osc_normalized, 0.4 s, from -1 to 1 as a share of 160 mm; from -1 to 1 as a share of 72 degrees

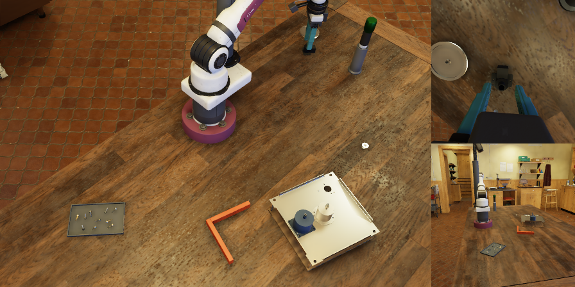R 1 490 807, 0 0 -100, 74 -67 0, 39. Camera 673 -657 1880, -42 44 -79, 70 71 2

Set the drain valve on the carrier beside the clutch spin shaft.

[-0.007, 0.004, -0.022, 0.000, 0.000, 0.000, 0.02]
